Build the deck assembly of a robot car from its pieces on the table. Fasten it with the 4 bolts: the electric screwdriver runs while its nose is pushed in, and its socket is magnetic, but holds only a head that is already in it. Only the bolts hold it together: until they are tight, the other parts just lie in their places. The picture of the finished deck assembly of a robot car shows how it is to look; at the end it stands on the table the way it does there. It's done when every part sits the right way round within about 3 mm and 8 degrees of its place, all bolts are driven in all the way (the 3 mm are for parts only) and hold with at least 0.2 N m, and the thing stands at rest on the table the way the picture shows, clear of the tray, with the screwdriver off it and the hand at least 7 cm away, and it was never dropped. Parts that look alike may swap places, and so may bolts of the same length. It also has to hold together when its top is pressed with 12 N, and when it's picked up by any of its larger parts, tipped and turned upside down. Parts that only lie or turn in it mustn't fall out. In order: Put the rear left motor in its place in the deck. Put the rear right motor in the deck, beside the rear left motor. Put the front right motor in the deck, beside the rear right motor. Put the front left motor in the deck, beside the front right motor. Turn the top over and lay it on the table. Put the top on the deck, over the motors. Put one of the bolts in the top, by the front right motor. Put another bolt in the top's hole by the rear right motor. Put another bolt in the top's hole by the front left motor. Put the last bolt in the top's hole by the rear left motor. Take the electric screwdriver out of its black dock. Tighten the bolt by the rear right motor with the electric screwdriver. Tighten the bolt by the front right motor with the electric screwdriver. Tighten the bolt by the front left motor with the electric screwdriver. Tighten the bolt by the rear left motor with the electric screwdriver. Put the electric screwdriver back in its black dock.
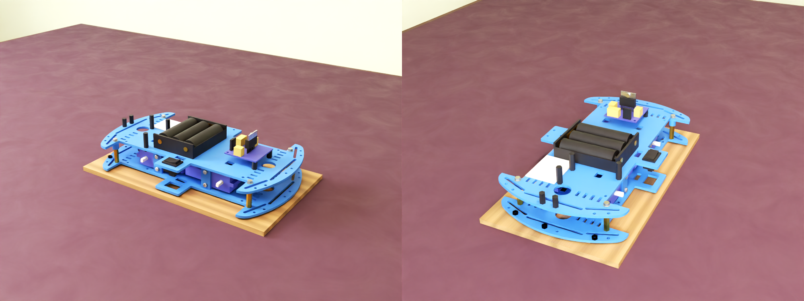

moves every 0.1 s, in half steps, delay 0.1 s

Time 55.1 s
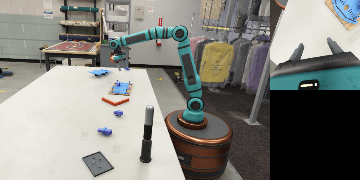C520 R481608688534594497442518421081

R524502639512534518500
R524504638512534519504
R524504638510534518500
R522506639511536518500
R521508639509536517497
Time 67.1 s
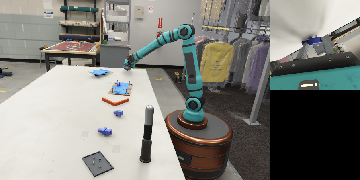C520 R484624767470558576406469486050

R502498498
hold
R502496500502500500460
R502496498502500500460
R502496498500500500460
R502498498500500500490
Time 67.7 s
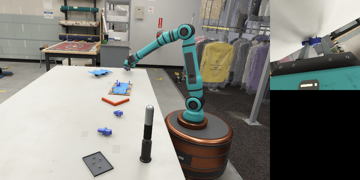C520 R484625767470557576406469485038

R502498498500500500490
R502498498500500500490
hold
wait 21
R502492498
R500480498
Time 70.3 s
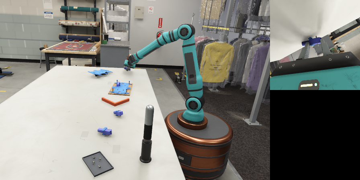C520 R484625767470557576406469485037

R501462492500500498500
R501438484499498492500
R499420467499496484500
R498410447495494471500
R496414426492492462500
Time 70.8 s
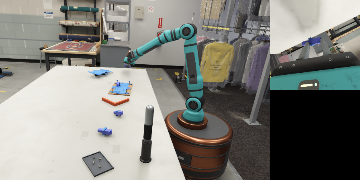C520 R484615764472559576405475484037

R494422412491488456500
R495436400490486454500
R494448393488486453500
R493458386487486454500
R492466381485484456500
